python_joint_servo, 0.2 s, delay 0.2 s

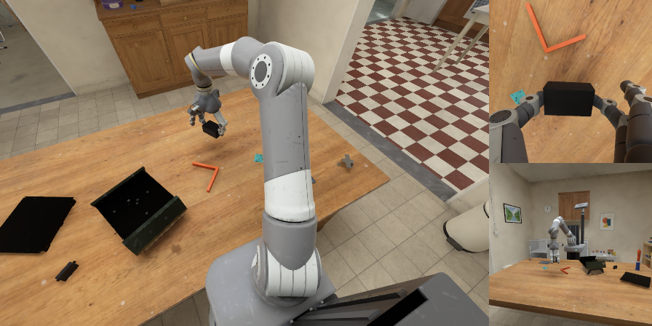R joints 26 41 36 80 -48 80 -37, 687 -34 173, -2 -1 -100, 88 47 -2, 75, tips 0 -54 176, 30 95 176, 0 45 178, -30 95 176. Torso joints 679. Base. Camera 9 125 781, 56 -26 -79, -42 -91 0
arm.servo_j([0.450, 0.723, 0.626, 1.397, -0.840, 1.396, -0.648])
arm.gripper.move(0.075)
arm.move_thumb(0.000, -0.054, 0.176)
arm.move_index(0.030, 0.095, 0.176)
arm.move_middle(0.000, 0.045, 0.178)
arm.move_ring(-0.030, 0.095, 0.176)
torso.move(0.679)
base.move(0.000, 0.000, 0.000)

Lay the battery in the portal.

arm.servo_j([0.383, 0.691, 0.707, 1.464, -0.866, 1.390, -0.774])
arm.gripper.move(0.061)
arm.move_thumb(0.000, -0.033, 0.173)
arm.move_index(0.030, 0.094, 0.176)
arm.move_middle(0.000, 0.013, 0.171)
arm.move_ring(-0.030, 0.094, 0.176)
